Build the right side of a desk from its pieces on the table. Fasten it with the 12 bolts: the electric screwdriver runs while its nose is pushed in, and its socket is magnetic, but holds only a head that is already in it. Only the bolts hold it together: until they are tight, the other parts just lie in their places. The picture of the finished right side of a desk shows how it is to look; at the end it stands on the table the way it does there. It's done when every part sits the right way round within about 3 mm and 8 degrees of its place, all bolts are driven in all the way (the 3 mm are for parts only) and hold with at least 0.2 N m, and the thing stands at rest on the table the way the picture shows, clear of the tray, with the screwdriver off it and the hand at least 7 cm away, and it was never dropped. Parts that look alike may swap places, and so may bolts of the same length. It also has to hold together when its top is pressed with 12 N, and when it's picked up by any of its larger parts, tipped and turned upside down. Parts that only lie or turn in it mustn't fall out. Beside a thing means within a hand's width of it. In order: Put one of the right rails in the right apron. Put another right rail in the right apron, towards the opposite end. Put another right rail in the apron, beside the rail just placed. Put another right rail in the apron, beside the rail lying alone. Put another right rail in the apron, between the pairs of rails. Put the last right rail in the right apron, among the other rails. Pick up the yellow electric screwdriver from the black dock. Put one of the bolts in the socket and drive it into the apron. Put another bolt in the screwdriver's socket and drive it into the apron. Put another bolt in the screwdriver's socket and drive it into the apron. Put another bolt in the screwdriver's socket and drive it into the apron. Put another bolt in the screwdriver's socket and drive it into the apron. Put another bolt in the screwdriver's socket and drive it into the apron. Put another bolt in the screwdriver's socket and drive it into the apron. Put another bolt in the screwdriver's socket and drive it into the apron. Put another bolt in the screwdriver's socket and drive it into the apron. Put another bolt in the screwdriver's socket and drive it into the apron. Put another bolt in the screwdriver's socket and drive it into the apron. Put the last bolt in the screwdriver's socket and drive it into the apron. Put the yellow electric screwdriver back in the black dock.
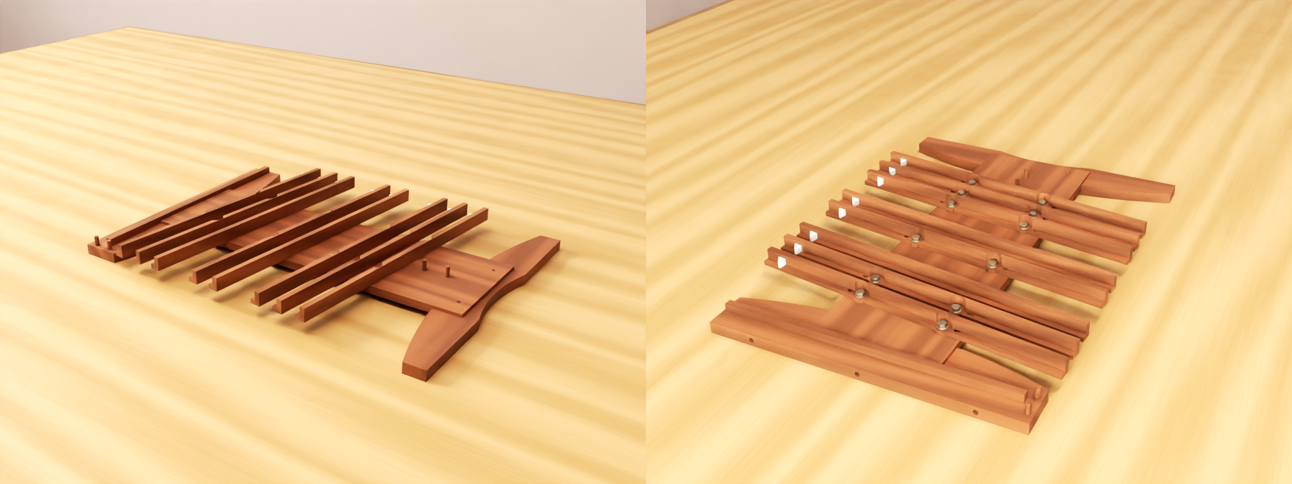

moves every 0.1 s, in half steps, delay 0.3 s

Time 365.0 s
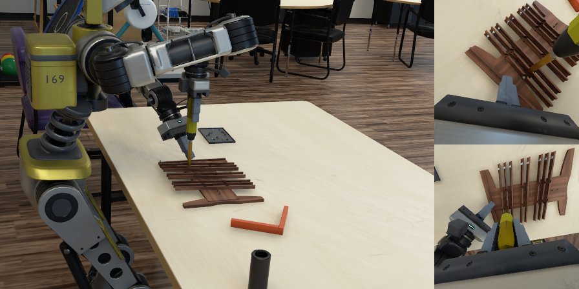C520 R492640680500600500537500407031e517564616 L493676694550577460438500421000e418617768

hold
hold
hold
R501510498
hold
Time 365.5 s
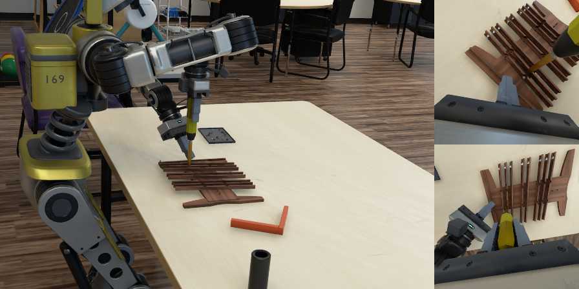C520 R492640680500600500538500408031e517564617 L493676694550577460438500421000e418617768

hold
hold
hold
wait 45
R501506498
R501504498
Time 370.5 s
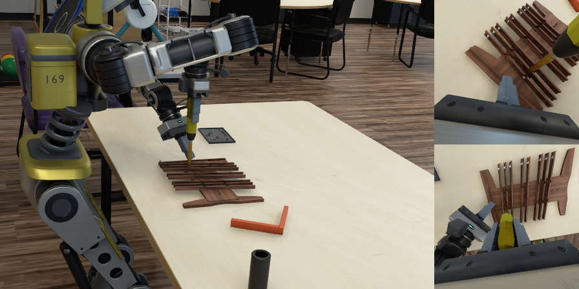C520 R492640680500600500537500407031e517564617 L493676694550577460438500421000e418617768

R501496498
R501486498
R501474498
R501458498
R500460500 L498500499
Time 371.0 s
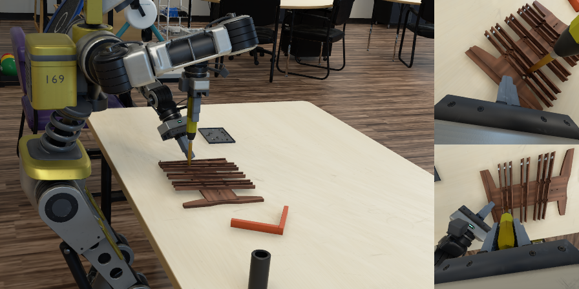C520 R492639680500600500537500407031e517564616 L493676694550577460438500421000e418617768

R502468501 L498496499500500500514
R502478501 L499486506502500501509
R500488500 L502476516506502502500
L509474539510506502500
L514480565515512504500
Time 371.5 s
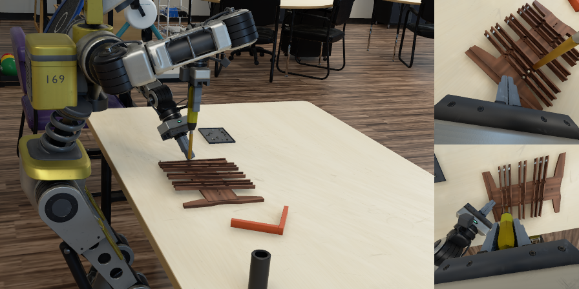C520 R493631680500600499537499407031e516560615 L493675694550577460438500421014e418617768

L516490585520516509500
L519498597524520510500
L519502604526522511500
L518500606525522513500
L519498604523522512500
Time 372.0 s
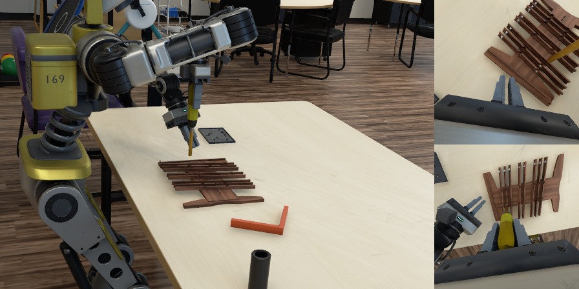C520 R493630680500600499537499407031e516560615 L495670707544583466432506427008e417608772

L519500602523522512500
L519502604522524514500e524482499
Re497494501 L518502606522524514500
L518502606522524514500
L515504607520524515500
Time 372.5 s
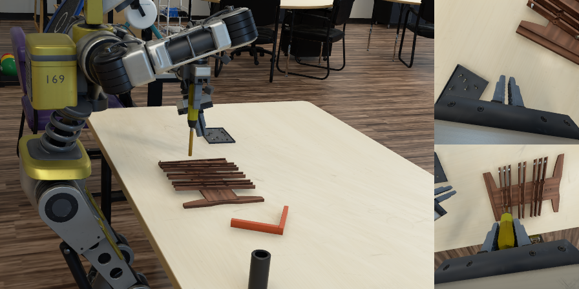C520 R493630680500600499537499407031e516560615 L500670735528593478418511444008e419601773

L516504605519524517500
L517504603519524517500
L515506591515522515500
L512508575512518512500
L507510551509512508500
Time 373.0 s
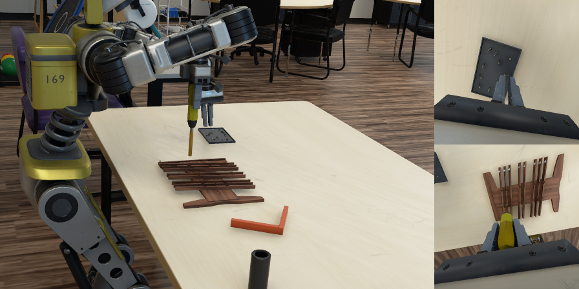C520 R493630680500600499537499407031e515559615 L504671764511599491406507466008e428599771

L503510528507506503500
L502508512504502502500
hold
hold
hold
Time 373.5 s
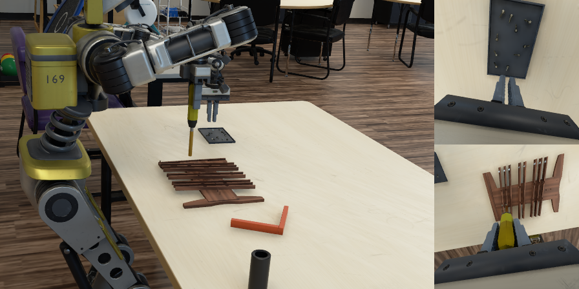C520 R493630680500600499537499407031e515559615 L507673781500600500402500480008e438599767

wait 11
L501502498
L502508494502496501500
L502516490503494499500
L503522488504492500500
L504524491504492502500
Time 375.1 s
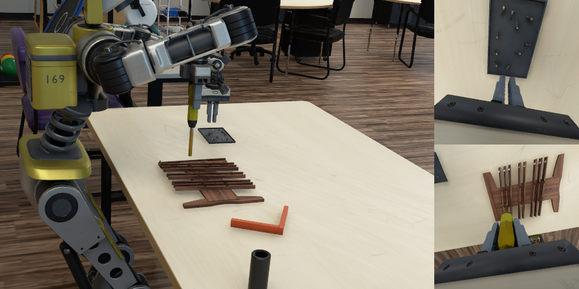C520 R493630680500600499537499407031e515559615 L507673782500600500402500480008e439600767

L503522493502494501500
L501516498
R499498502 L500508500
L501504498
hold
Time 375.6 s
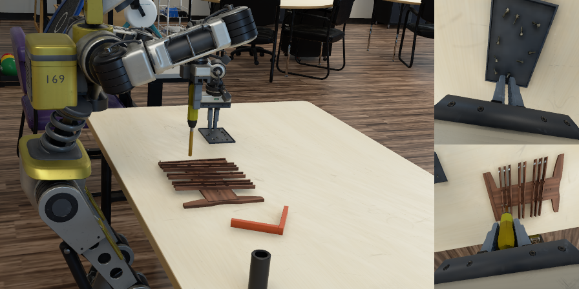C520 R493630680500600499537499407031e515559615 L508679779499600503404500473008e440602766

L501502498500500500492
hold
hold
hold
hold
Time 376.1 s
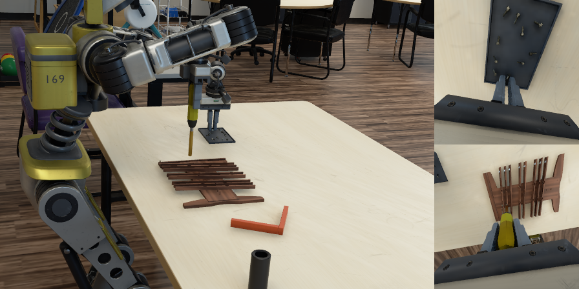C520 R493630680500600499537499407031e515559615 L508680779499600503404500473008e441602765

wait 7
R502498501502500501500 L500500500
R509502504509500504500 L499496497
R522506509521500507500 L499488493
R541510516536500513500 L498478484498500499500
R556512522550500519500 L495472472494500498500
